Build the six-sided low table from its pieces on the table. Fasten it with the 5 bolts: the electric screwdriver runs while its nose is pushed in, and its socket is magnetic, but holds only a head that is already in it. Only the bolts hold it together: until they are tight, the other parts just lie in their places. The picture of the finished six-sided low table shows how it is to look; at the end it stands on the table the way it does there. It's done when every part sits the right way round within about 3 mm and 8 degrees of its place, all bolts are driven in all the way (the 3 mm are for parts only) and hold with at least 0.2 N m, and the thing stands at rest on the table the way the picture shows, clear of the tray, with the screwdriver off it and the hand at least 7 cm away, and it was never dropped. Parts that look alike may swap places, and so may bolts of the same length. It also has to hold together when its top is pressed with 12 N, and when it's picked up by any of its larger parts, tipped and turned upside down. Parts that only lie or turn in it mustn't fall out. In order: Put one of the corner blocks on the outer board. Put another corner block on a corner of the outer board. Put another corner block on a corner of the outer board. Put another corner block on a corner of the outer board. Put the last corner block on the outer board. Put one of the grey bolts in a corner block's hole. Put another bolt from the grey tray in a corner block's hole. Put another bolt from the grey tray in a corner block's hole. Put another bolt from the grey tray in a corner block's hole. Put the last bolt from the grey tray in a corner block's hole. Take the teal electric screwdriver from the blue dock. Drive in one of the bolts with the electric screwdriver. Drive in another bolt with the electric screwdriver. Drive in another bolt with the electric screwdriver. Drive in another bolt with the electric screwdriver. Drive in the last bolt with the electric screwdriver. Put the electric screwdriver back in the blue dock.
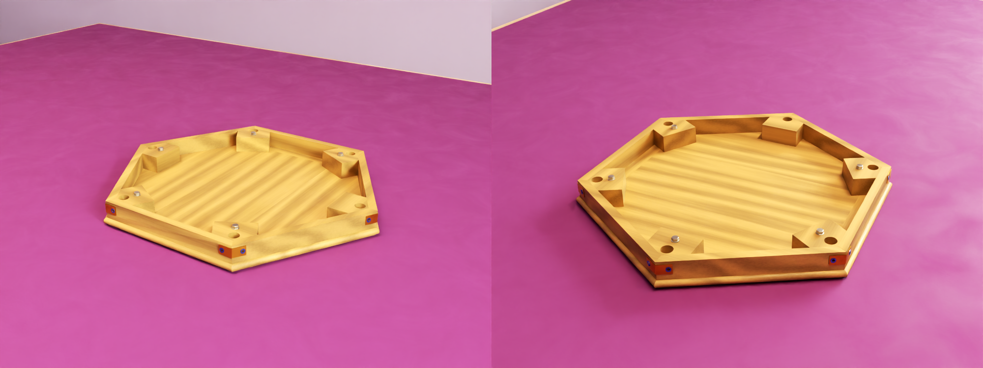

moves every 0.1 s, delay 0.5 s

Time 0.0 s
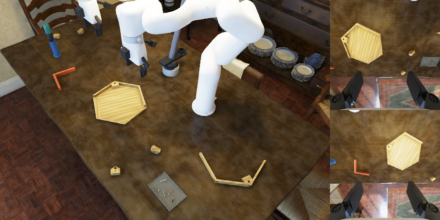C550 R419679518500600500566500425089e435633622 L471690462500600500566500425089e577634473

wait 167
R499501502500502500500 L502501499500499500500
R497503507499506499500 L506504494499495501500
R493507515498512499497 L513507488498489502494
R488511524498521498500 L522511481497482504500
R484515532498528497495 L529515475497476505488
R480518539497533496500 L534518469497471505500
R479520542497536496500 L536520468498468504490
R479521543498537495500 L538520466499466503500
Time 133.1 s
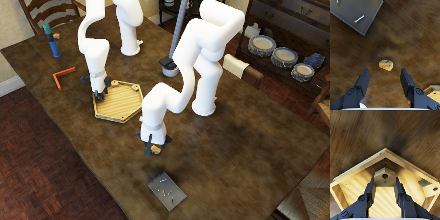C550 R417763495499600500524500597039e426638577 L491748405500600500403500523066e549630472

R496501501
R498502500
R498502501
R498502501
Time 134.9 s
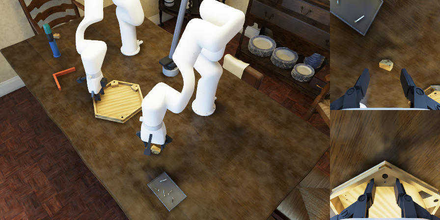C550 R412765496499600500524500597039e427638575 L491748405500600500403500523066e549630472

hold
Re503501497
hold
hold
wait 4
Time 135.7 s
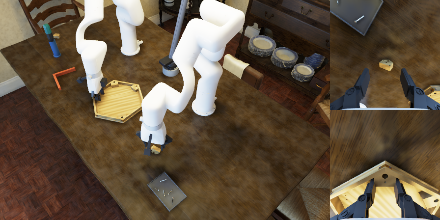C550 R412765496499600500524500597039e428638575 L491748405500600500403500523066e549630472

hold
hold
hold
R500503500500499499515
R500503500500499499508
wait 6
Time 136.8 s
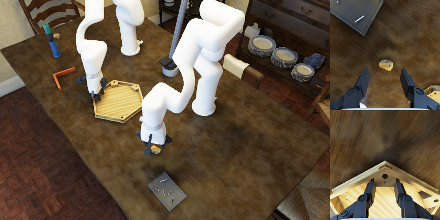C550 R412766496499600500524500597046e428638574 L491748405500600500403500523066e549630472

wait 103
L500501501499506499500
L501501503497514498500
L501502505495523496500
L502503505494529494500
R500500500 L501504506493533492500
L502504506494534492500
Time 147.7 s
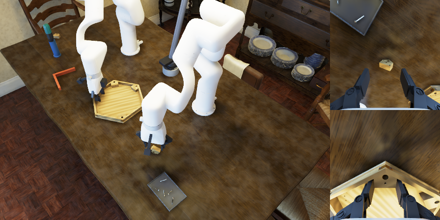C550 R412766496499600500524500597047e428638574 L491748405500600500403500523066e549630472

L501503506495534492500
L502503505495534492500
L500502506495534492500
L502503506496534491500
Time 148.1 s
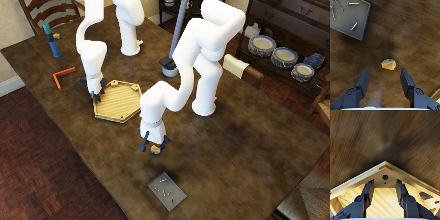C550 R412766496499600500524500597047e428638574 L491750407506599492418510556066e550630474

L501502506496533491500
L502502506496534490500
L501502505496534490500
L501503505497534490500
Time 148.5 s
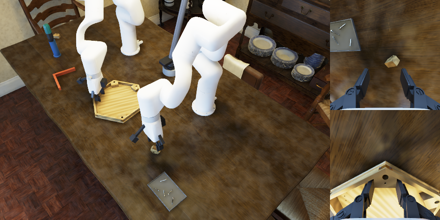C550 R412766496499600500524500597047e428638574 L492751410510597479457523587066e552630475

L501503505497533490500
L501502505497533490500
L502503506497534490500
L501503505497533490500
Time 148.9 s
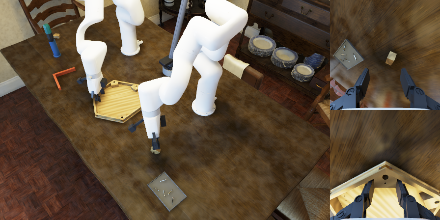C550 R412766496499600500524500597047e428638574 L492752412511594468508531595066e554630477

L502503506497534489500
L500502506497534489500
L501503505496533489500
L501503506496533489500e506500499
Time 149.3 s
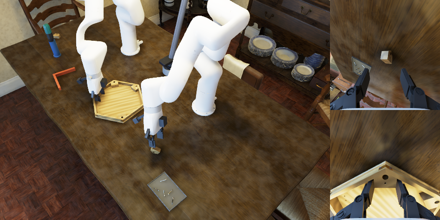C550 R412766496499600500524500597047e428638574 L493753414507591460556530577066e556630478

L501503506497533489500
L500503506497533489500
L500503505497528491500
L500502504497521493500
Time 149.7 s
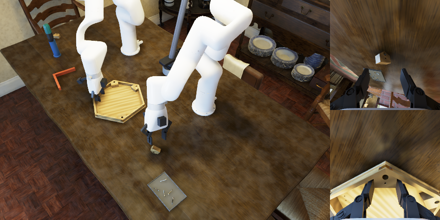C550 R413766496499600500524500597047e428638574 L493754417499589454590520538066e558630479

L501501502498512496500
hold
L500500500
L500500500500500500500
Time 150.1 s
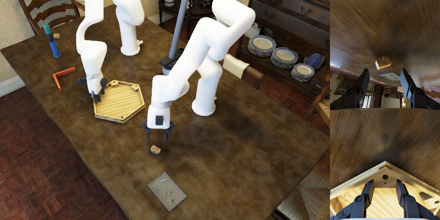C550 R413766496499600500524500597047e428638574 L493755419491587452599505490066e560630479

hold
hold
hold
hold
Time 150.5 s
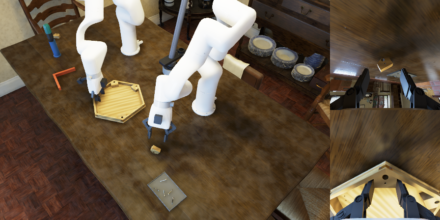C550 R413766496499600500524500597047e428638574 L493756420488587452597500475066e561630479

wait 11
L499503497500497500500
L497508492500493500500
L496514488500493500500
L495520485500496500500
L497520486
L498517490
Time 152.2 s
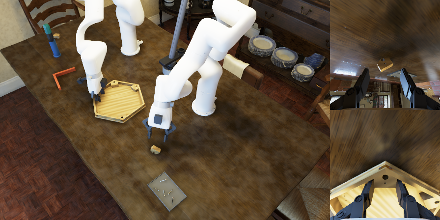C550 R413766496499600500524500597047e428638574 L493756420488587451597500477066e560630479

L499511494
R500500500
L500500499
L501500500500500500468
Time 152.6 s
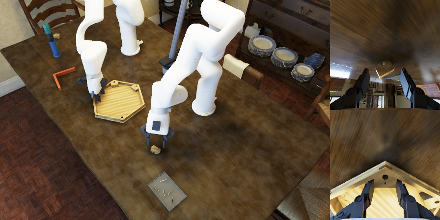C550 R413766496499600500524500597047e428638574 L492763415492587451599500483066e549630473

hold
L500500500
hold
hold
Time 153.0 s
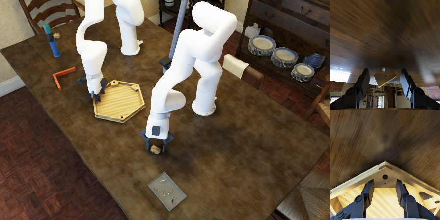C550 R413766496499600500524500597047e428638574 L491766413492587451599500483066e541632469

hold
hold
hold
hold
hold
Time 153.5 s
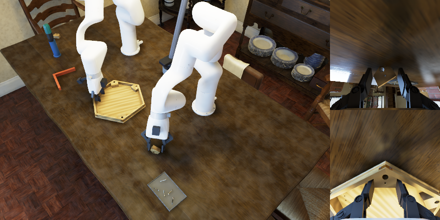C550 R413766496499600500524500597047e428638574 L491766413492587451599500483047e542632469

hold
hold
hold
hold
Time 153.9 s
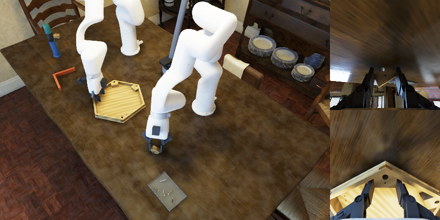C550 R413766496499600500524500597047e428638574 L491766413492587451599500483044e542632469

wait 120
R500497500 L500497500
R501489500 L500489500
R501478501500501500500 L500480500
R499467507500502500500 L499473500500498501500
R493465516500505500504 L495472499500493502500
R483476530500509499500 L486478498499483507500
R475491543501512499500 L478487498499474511500
